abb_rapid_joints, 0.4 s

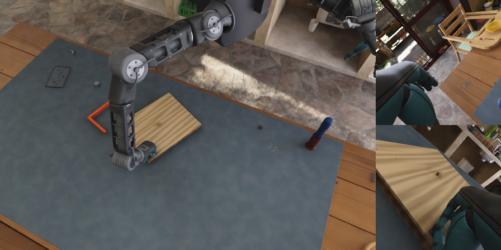R joints 36 100 -107 79 -27 67 7, 80 -616 25, 5 10 -99, -28 96 8, 0, tips 18 36 106, 19 57 107, 6 44 64, -10 43 57. L joints 67 23 -46 114 41 -114 57, 517 73 416, 0 0 -100, -100 0 0, 96, tips 15 12 123, 21 -106 124, 4 -106 125, -13 -107 122. Torso joints 380. Base. Camera 613 -894 1172, -39 38 -84, 70 72 0
T_ROB_R: MoveAbsJ [36.3,100.5,-106.8,78.5,-26.6,67.4,7.5], vmax, fine, tool0;
T_ROB_R: g_MoveTo 0.0;
T_ROB_R: Set_thumb [18.0,36.4,105.7];
T_ROB_R: Set_index [18.7,57.1,107.3];
T_ROB_R: Set_middle [6.2,44.5,64.1];
T_ROB_R: Set_ring [-10.0,42.6,57.0];
T_ROB_L: MoveAbsJ [67.2,23.0,-46.3,113.7,41.0,-114.5,57.3], vmax, fine, tool0;
T_ROB_L: g_MoveTo 96.0;
T_ROB_L: Set_thumb [15.1,12.0,123.1];
T_ROB_L: Set_index [21.1,-105.7,124.2];
T_ROB_L: Set_middle [4.0,-106.2,125.3];
T_ROB_L: Set_ring [-12.5,-106.9,121.5];
Set_torso [380.4];
Set_base [0.0,0.0,0.0];

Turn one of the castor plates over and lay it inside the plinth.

T_ROB_R: g_MoveTo 9.1;
T_ROB_R: Set_thumb [18.0,29.4,106.7];
T_ROB_R: Set_index [17.7,62.6,107.3];
T_ROB_R: Set_middle [6.2,43.8,71.0];
T_ROB_R: Set_ring [-9.9,40.4,64.3];
Set_base [-0.1,0.1,0.0];
